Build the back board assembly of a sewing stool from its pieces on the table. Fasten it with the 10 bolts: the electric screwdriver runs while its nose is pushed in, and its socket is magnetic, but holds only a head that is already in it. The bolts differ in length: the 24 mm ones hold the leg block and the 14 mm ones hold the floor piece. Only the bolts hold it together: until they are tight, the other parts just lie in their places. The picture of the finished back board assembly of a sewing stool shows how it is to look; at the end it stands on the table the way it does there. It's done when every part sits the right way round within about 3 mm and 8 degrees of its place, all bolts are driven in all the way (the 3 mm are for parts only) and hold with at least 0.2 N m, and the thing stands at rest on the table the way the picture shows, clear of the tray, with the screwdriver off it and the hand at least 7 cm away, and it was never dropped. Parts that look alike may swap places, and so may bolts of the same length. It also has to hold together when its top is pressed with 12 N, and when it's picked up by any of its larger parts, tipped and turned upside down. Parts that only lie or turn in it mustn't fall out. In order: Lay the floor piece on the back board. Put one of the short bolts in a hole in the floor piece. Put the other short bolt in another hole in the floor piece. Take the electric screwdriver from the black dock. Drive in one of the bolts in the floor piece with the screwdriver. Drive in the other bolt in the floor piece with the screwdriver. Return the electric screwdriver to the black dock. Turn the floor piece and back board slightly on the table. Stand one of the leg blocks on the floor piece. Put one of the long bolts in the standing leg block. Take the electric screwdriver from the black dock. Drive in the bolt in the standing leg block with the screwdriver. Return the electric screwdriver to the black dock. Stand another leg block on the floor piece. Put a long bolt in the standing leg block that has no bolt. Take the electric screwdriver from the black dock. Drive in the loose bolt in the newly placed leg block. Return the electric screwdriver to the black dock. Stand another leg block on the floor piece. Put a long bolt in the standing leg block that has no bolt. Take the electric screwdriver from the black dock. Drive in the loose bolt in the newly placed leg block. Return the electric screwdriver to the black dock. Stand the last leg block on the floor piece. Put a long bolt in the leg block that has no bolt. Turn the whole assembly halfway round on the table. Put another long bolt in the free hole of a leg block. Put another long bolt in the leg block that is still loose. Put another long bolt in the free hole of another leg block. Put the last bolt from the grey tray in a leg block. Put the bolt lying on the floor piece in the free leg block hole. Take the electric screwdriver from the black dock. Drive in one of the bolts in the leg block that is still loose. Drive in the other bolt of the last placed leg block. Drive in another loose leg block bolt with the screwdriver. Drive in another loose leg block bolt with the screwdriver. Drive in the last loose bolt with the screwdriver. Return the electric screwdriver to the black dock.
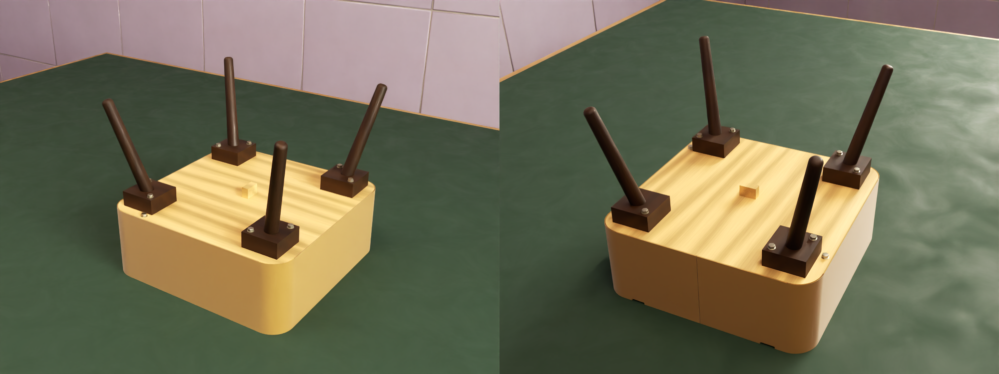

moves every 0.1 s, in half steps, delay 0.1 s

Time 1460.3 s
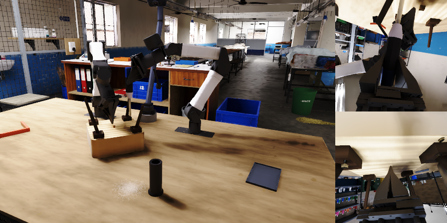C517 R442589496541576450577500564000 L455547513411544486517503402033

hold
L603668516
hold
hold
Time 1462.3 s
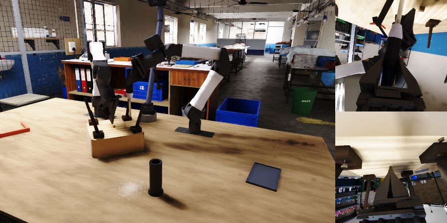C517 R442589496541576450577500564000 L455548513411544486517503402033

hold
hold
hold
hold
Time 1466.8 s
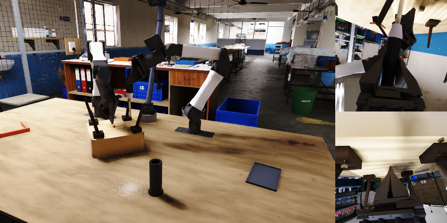C517 R442589496541576450577500564000 L454546513410542485518504402033

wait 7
R502506499 L482446498
R500506500 L482444498493502522500
R498518505505500502500 L482442498
R496534512510500503500
R492546524515500507500
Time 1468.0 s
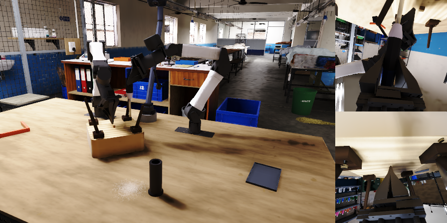C517 R442590496541577451577499564000 L454546513410542485518504402033

R485554535520500510500 L482438498493502524500
R477564544526502512500 L480418497492502532500
R478572552531502515500 L478398497492500539500
R476574553 L474384499491502546500
L471370497490500550500
L470358498489502553500
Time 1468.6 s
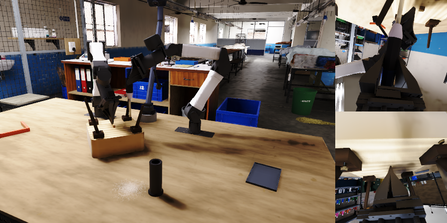C517 R442591496541577451577499564000 L454546513410541485518504402033

L470346498490502556500
L467340497
L463338498488502557500
L468358499490502550500
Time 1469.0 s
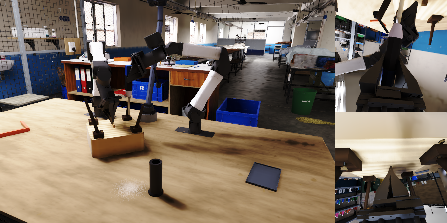C517 R442591496541577451577499564000 L452538513407534485518504402033

L480396498
L487418500495502529500
L485420501
hold
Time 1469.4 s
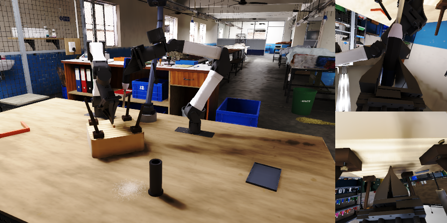C517 R442591496541577451577499564000 L452535513406530485517504402033

hold
L490424501
hold
hold
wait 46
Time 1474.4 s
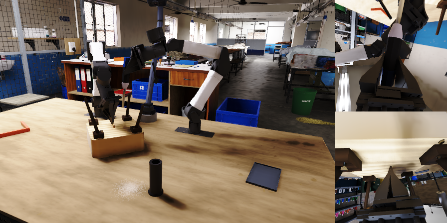C517 R442591496541577451577499564000 L451534513406530485517504402033

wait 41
R474572552
R475552543524502513500
R479526531515502507500
R480496522508502506500
R477468514499504503500 L489426500
R470450517492510503500
R464440523485514501500
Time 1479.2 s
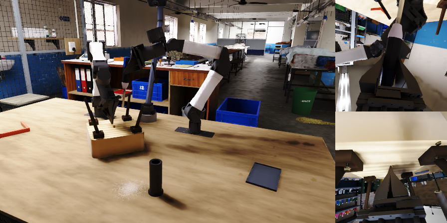C517 R440588497540577451578500563000 L451534513406530485517504402033

R462436530481520500500
R460436536474524499500
R465446538471528497500
R470462540472530493500
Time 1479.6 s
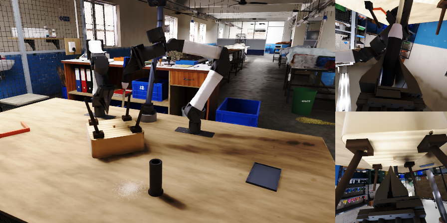C517 R434577501534570438584507554000 L451534513406530485517504402033

R481478541473530488500
R486488539473528484500
R492494537474526480500 L485424495494502525500
R496498536473524478500 L478420485493504524500
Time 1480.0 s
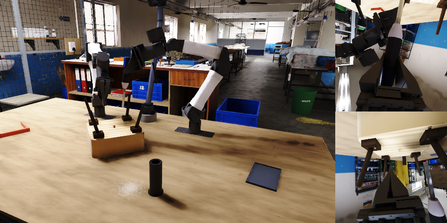C517 R430572508525556421593509536000 L451534513406530485517504402033

R507512532476522479500 L463416473490508520500
R523530528481518481500 L447412464487512517500
R538550525486512486500 L427418462486520515500
R547562524492508490500 L408428462488526513500
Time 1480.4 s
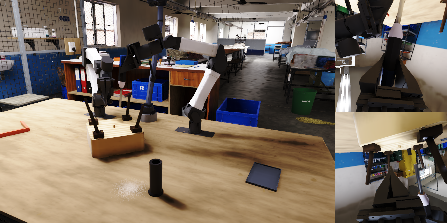C517 R432575515519540410598500520000 L445531508406533490511502401033

R542560517495504493500 L398446468489528510500
R535554509497504497500 L394462476489530510500
R520544502497502499500 L399470485489528512500
R506536494 L409470488489524517500
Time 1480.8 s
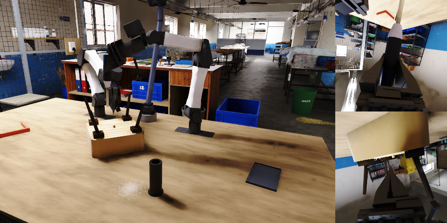C517 R439584518518536409598497518000 L430532504407537504496501400033

R499526492 L424472495490520519500
R499520492 L441480506492516520500
R497516497 L454476508494510519500
L464464506493504522500
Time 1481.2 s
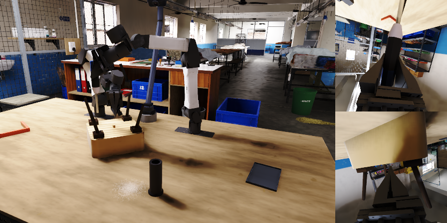C517 R440588516518535408598496518000 L418539504410541515485501401033

L471460508
R497508499 L475458507
hold
L481458500
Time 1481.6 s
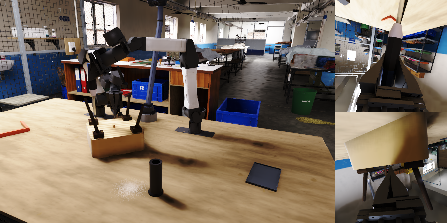C517 R440588516518535408598496517000 L416540505410540515484500401033

hold
hold
hold
hold
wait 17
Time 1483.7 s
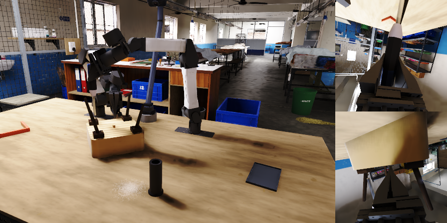C517 R440588516517535408598496517000 L416541505410540515484500401033

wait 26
L482454502
L482456502
L482456504495504521500
L485454505
L486452507
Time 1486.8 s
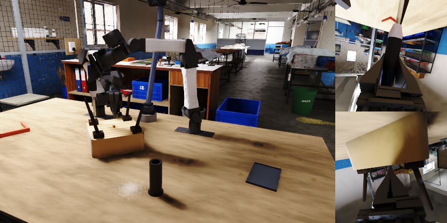C517 R440589516517536408598496517000 L415542505410541515483501401033

L487448507
L489442506493504524500
L492434507
L494436506
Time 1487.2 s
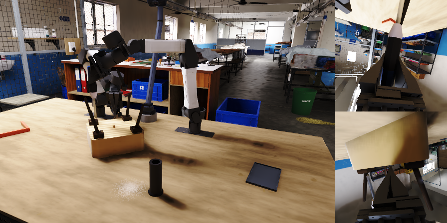C517 R440589516517536408598496517000 L416543505410541516483501401033

L496442506493504524500
L496448508495504521500
L494454508495504517500
hold
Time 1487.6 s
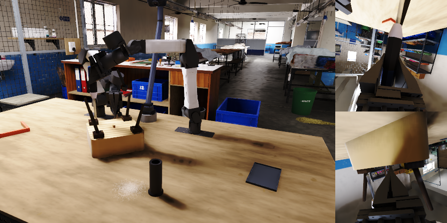C517 R440589516517536408598496517000 L416544505410541516483501401033

L496454506
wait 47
L496456506
L501468504498502511500
L507480502500500506500
L508482504
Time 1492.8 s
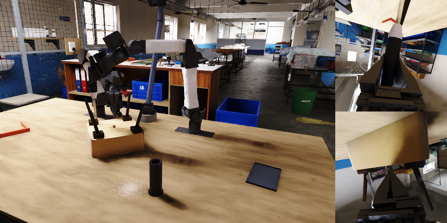C517 R440589516517536408598497517000 L416544505410541515483501401033

L508482506
L505480509500502506500
L501478515
L494474506499502509500
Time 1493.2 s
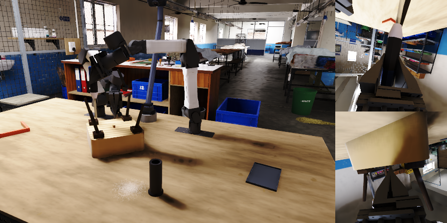C517 R440589516517536408598497517000 L416544506410541516483501401033

L485470501498500511500
L483470493496500512500
L485470486494498513500
L488474485495498510500
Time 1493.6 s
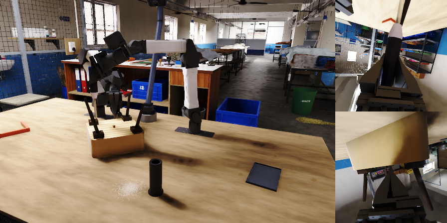C517 R440589516517536408598497517000 L416544505410541515484500401033

L492478484494500508500
L500480487496500506500
L507480491498500505500
L509482497
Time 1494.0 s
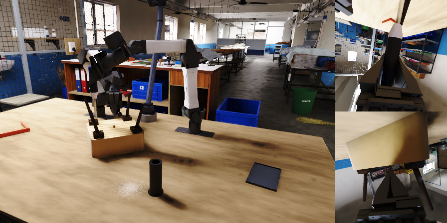C517 R440589516517536408598497517000 L417544505410541516483501401033

L511482500499500504500
L510480509
L507476514502502506500
L505474513501500508500
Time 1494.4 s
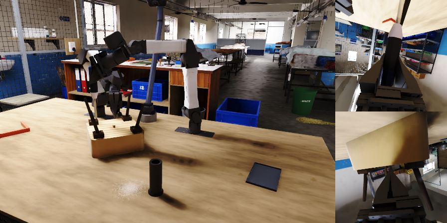C517 R440589516517536408598497517000 L417544505410541516483501401033

L500470513500500511500
L493468509498500511500
L486462503496500512500
L486464496
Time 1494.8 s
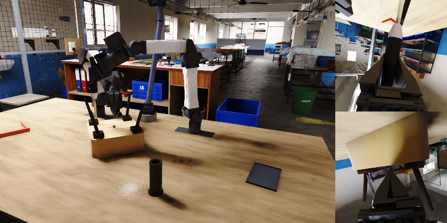C517 R440589516517536408598497517000 L416544505410541515483501401033

L487466488495500510500
L490470484
L493472486494500508500
L502476489496500506500
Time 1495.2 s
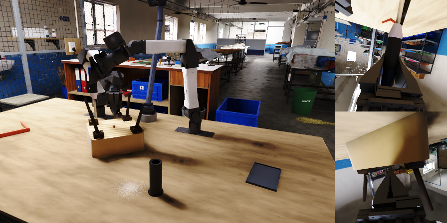C517 R440589516517536408598497517000 L416544505410541515484501401033

L509476495498500505500
L511476500499500504500
L509476507500502506500
L507472513501502508500
L503470514
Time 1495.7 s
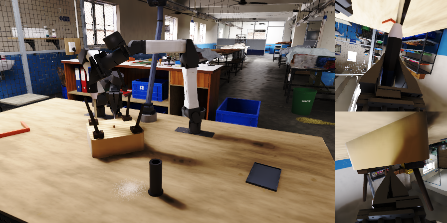C517 R440589516517536408598497517000 L416544505410541516483501401033

L498470505499500509500
L492472501497500510500
L491472499
L491470499497500510500
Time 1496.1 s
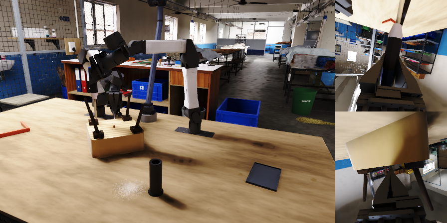C517 R440589516517536408598497517000 L416544505410541516483501401033

hold
hold
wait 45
L498488501499498503500
L508520504502498493500
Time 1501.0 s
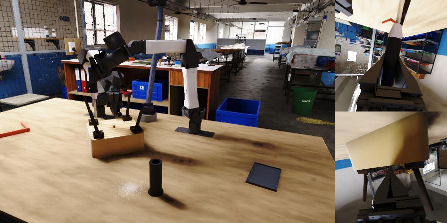C517 R440589516517536408598497517000 L416544505410541516483501401033

L518550504504496482500
L532576506509496471500
L545602507511494460500
L559624511514494450500
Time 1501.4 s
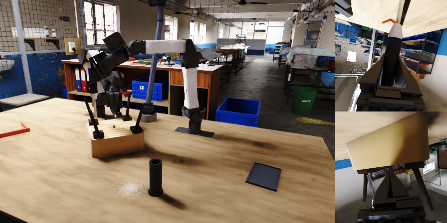C517 R440589516517536408598497517000 L416546505411542515484501401033

L574646512517492439500
L589666517521492427500
L595674515521490422500
L594674520521492422500
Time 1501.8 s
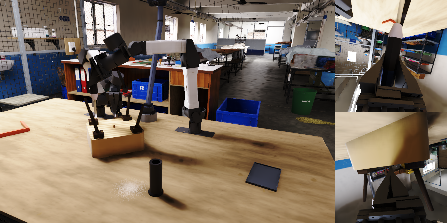C517 R440589516517536408598497517000 L417547505411543515484501401033

hold
hold
hold
L595674517
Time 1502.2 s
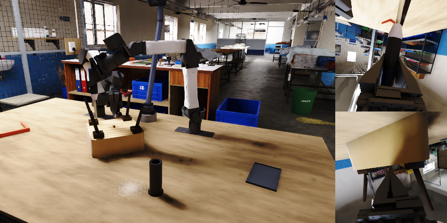C517 R440589516517536408598497517000 L417547505411543515484501401033

hold
L594674520
hold
hold
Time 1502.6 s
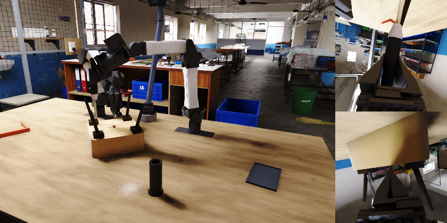C517 R440589516517536408598497517000 L417547506411543515484501401033

L595674517
hold
hold
hold
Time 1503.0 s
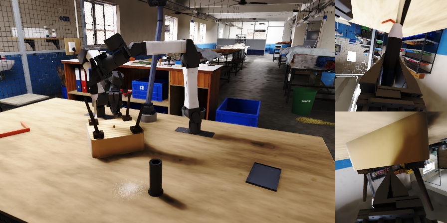C517 R440589516517536408598497517000 L417547505411543515484501401033

hold
L593674518
hold
hold
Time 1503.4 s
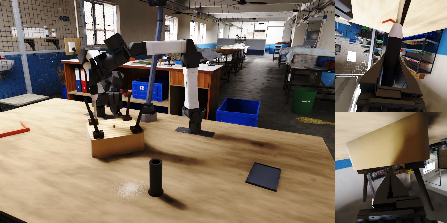C517 R440589516517536408598497517000 L417547506411543515484501401033

hold
hold
L595676517
hold
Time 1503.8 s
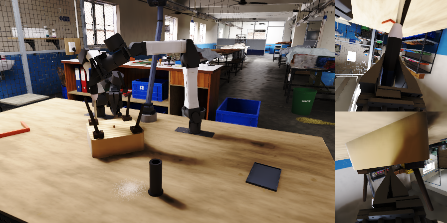C517 R440589516517536408598497517000 L417548505411543515484501401033

hold
hold
L593674518
hold
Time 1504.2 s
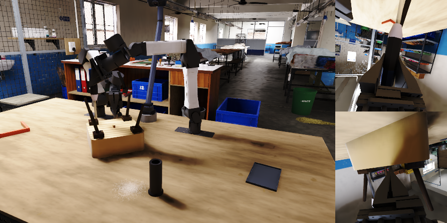C517 R440589516517536408598497517000 L417548505411543515484501401033

L593674518
hold
hold
hold
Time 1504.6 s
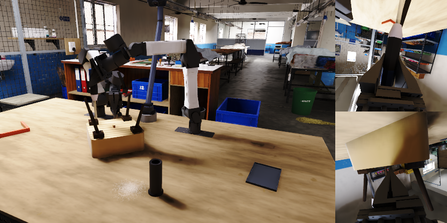C517 R440589516517536408598497517000 L417548506411543515484501401033

hold
L593674518
hold
L594674520
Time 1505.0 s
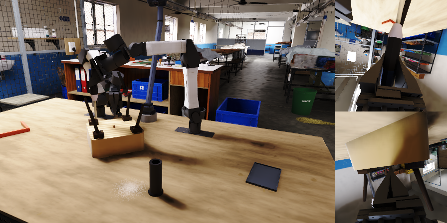C517 R440589516517536408598497517000 L417548505411543515484501401033

hold
L595674515
hold
hold
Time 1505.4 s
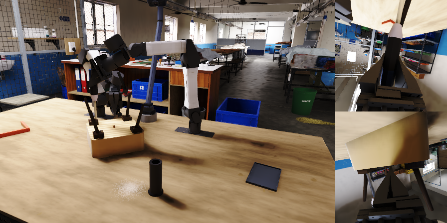C517 R440589516517536408598497517000 L417548505411543515484501401033

L594674520
hold
hold
hold
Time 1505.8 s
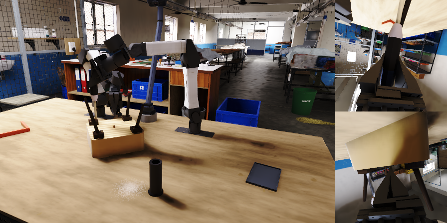C517 R440589516517536408598497517000 L417548506411543515484501401033

hold
L596674519
hold
hold
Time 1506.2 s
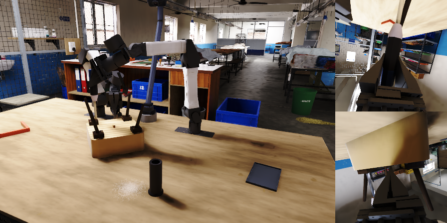C517 R440589516517536408598497517000 L417548505411543514485501401033

hold
hold
L596674519
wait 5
L583654517520494431500
L562620512515496446500
L545594507513496457500
L536578504511498464500
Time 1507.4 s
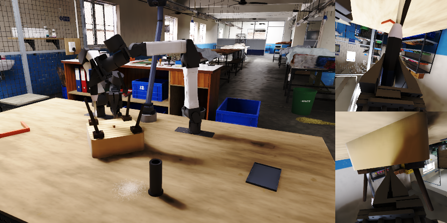C517 R440589516517536408598497517000 L417548505411542515484501401033

L525560506507498472500
L517542505506500481500
L509522501504500488500
L501502504501502497500
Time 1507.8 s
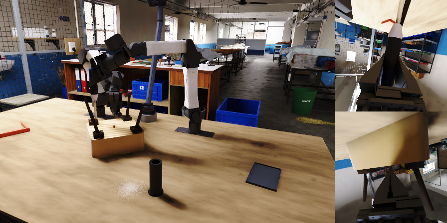C517 R440589516517536408598497517000 L417546505410541515484501401033

L494482502498502505500
L490460501496502514500
L487450498495502517500
hold
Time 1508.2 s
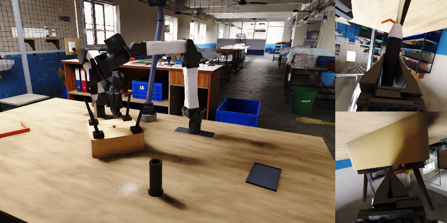C517 R440589516517536408598497517000 L416546505410541515484501401033

L487450500
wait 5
R500502500
R502496499 L485446501494504519500
R502492499 L485442501
R499508503503498503500 L484442502495504521500
R496526508506498506500
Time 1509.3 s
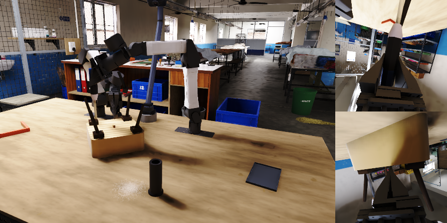C517 R440589516517536408598497517000 L416546505410541514484501401033

R490546519513496512500 L484442503
R480566528522496520500
R471582538526496527500 L484438502493504522500
R463594545532496531500 L484432502493504524500
R462596548 L484426502
R464596547532494531500 L484420503492504526500
L485412501
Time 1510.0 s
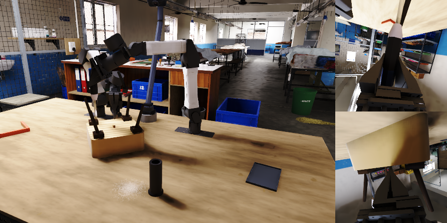C517 R440590517518537409598497518000 L416546505410541515484501401033

R462596548 L485404501491504529500
L486396503
L487388505
L487390505
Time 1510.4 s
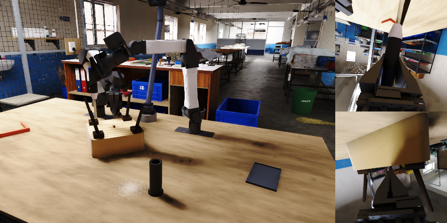C517 R440590517518537409598497518000 L416543505410540515484501401033

L490402501
L491414505
L492422507
hold
